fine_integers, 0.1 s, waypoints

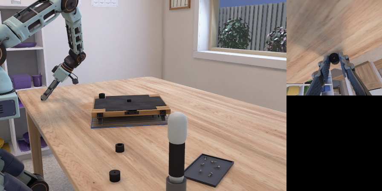R 281 372 30, -56 32 -77, -50 -87 0, 27. Base. Camera 5 -1142 375, 48 84 -24, 87 -50 -1
28079,37211,3005,-27042,7194,9832,2678,0,0,0

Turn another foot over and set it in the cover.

28174,37099,2726,-26518,7036,10780,48,30,22,0
